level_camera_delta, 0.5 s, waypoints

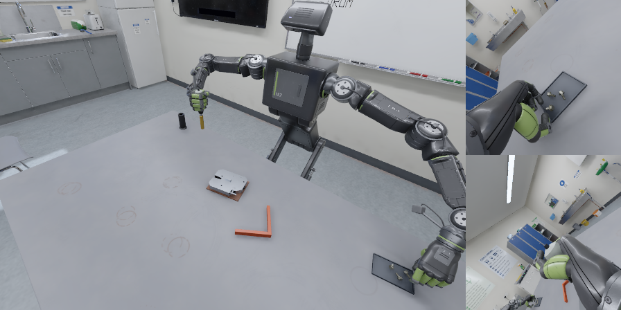R -85 366 821, 81 -15 -57, -59 -13 -80, 0, tips 35 61 104, 20 36 75, 5 35 74, -9 31 69, -20 30 65. L 579 695 281, -3 100 -2, 72 3 70, 10, tips 18 -29 107, 18 -65 108, 6 -43 74, -10 -40 66, -21 -39 59. Base. Camera 714, 1 63 78, 100 -2 0

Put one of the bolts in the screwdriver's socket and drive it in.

R569479401501476501500t498511494i500507478m499506476r500511477l498509480 L500501499500500500500t500500500i500500500m500500500r500500500l500500500 B500500500
